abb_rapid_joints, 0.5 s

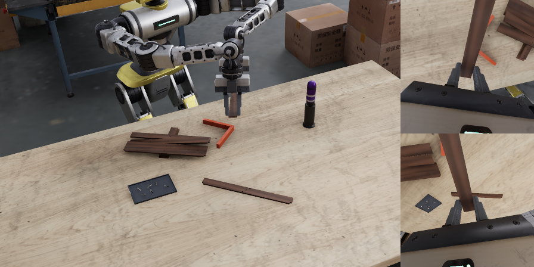R joints 93 2 -78 44 68 -98 79, 615 -79 213, 19 -17 -97, 65 76 0, 28. L joints 97 39 -98 115 85 -72 38, 422 84 147, 19 -17 -97, -65 -76 1, 29. Torso joints 352. Base. Camera 1706 -931 1139, -68 44 -59, 59 81 -7
T_ROB_R: MoveAbsJ [92.9,2.4,-78.4,43.7,68.5,-98.0,79.0], vmax, fine, tool0;
T_ROB_R: g_MoveTo 27.6;
T_ROB_L: MoveAbsJ [97.0,38.8,-97.6,115.4,84.7,-72.4,37.5], vmax, fine, tool0;
T_ROB_L: g_MoveTo 28.5;
Set_torso [352.4];
Set_base [0.0,0.0,0.0];

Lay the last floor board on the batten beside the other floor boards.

T_ROB_R: MoveAbsJ [92.9,2.5,-78.4,43.8,68.5,-98.0,79.1], vmax, fine, tool0;
T_ROB_R: g_MoveTo 15.4;
T_ROB_L: MoveAbsJ [97.9,39.2,-96.9,115.9,85.9,-73.4,37.5], vmax, fine, tool0;
T_ROB_L: g_MoveTo 45.7;
